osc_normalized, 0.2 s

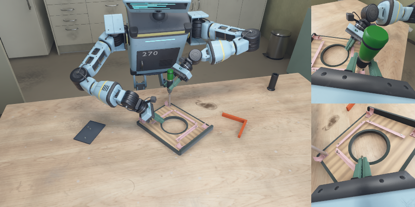R 531 -67 36, 7 72 -69, 100 -9 1, 2. L 413 -3 163, 35 -75 -56, -91 -42 0, 31. Base. Camera 1480 -264 876, -79 14 -60, 18 98 -1

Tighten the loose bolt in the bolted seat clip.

[0.000, 0.000, 0.000, 0.000, 0.000, 0.000, 1.00, -0.003, -0.004, -0.008, 0.000, 0.000, 0.000, 1.00, 0.000, 0.000, 0.000]
